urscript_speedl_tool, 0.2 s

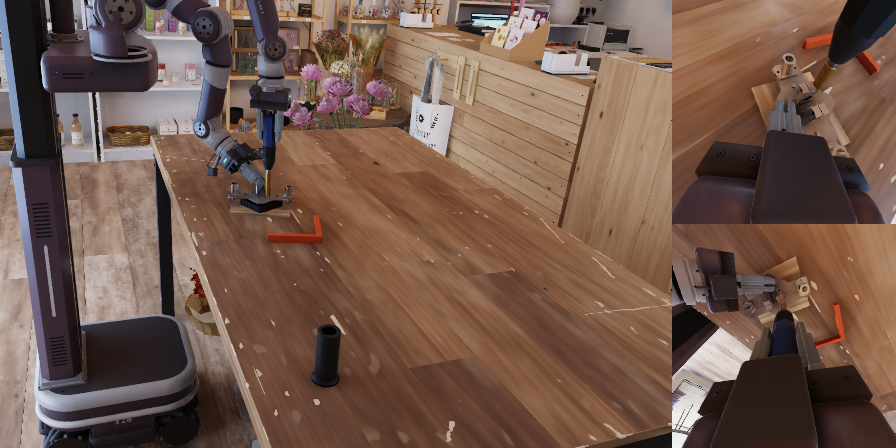R -137 461 1579, 0 100 2, 99 0 -15, 34. L -159 614 1631, 73 57 -37, -45 0 -89, 4. Base. Camera 1426, 3 40 91, 100 -7 0

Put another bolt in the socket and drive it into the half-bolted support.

speedl(in_tool([-0.001, 0.002, -0.029, 0.00, 0.00, 0.00]), a=5) # right
rq_move(190) # right
speedl(in_tool([0.000, 0.000, 0.000, 0.00, 0.00, 0.00]), a=5) # left
rq_move(236) # left
set_base([0.000, 0.000, 0.00])
